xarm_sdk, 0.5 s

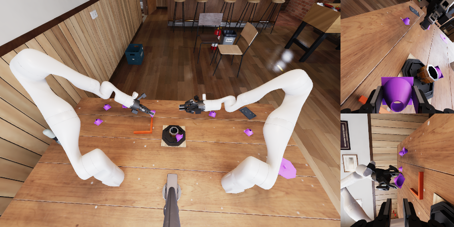R 487 -54 164, 0 98 -18, 0 -18 -98, 18. L 463 172 127, 0 -78 -62, -74 -42 53, 46. Camera -85 4 819, 62 3 -79, 5 -100 0
right.set_servo_cartesian([486.8, -53.8, 163.6, -100.3, 0.2, -0.2])
right.set_gripper_position(184)
left.set_servo_cartesian([463.4, 171.7, 126.9, 139.4, -35.3, -34.3])
left.set_gripper_position(460)

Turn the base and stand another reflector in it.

right.set_servo_cartesian([486.0, -49.7, 162.5, -100.3, 0.2, -0.3])
left.set_servo_cartesian([478.0, 97.4, 145.3, 151.3, -65.1, -58.7])
left.set_gripper_position(402)
